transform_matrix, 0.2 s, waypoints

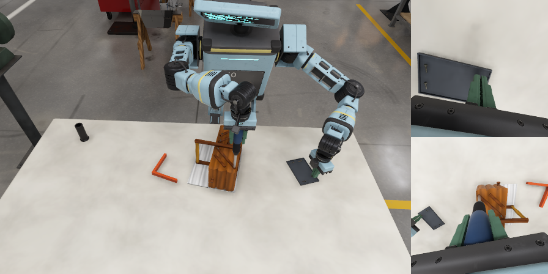R 570 -15 1083, 0 0 -100, 1 -100 0, 34. L 497 373 793, 0 0 -100, 95 33 0, 2. Base. Camera 1283 -98 1823, -70 -4 -71, -5 100 0
right matrix: 1.000 0.006 0.003 0.570 0.006 -1.000 0.002 -0.015 0.003 -0.002 -1.000 1.083; gripper: 0.034
left matrix: -0.325 0.946 0.002 0.497 0.946 0.325 0.001 0.373 0.000 0.002 -1.000 0.793; gripper: 0.002
base: 0.000 0.000 0.000

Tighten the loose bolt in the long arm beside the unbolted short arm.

right matrix: 1.000 0.004 -0.001 0.571 0.004 -1.000 0.002 -0.015 -0.001 -0.002 -1.000 1.079; gripper: 0.001
left gripper: 0.000
